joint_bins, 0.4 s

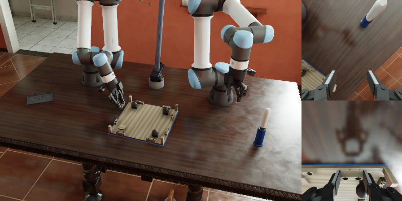R joints 12 -4 148 151 69 -72, 331 -136 58, 3 37 -93, -100 7 -1, 46. L joints -26 -13 109 96 90 -76, 469 469 296, -1 0 -100, 77 64 -1, 63. Camera 1724 401 1075, -80 -20 -56, -25 97 1

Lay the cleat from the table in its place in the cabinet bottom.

119 132 137 142 105 119 102 128 128 128 128 128 128 187
